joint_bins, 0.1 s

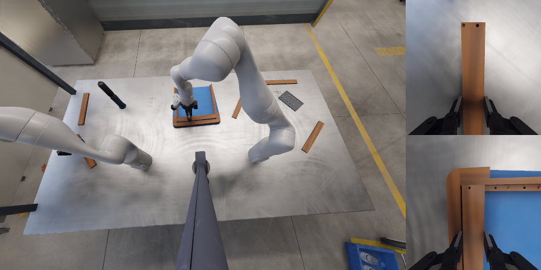R joints 68 45 26 98 -31 51 67, 317 53 49, -14 0 -99, 99 4 -14, 34. L joints -77 37 1 119 -2 24 41, 149 699 28, 1 0 -100, 62 -79 1, 34. Camera -104 -3 800, 36 -2 -93, -6 -100 0

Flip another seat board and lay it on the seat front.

128 128 128 128 128 128 128 147 128 127 128 128 128 129 128 68
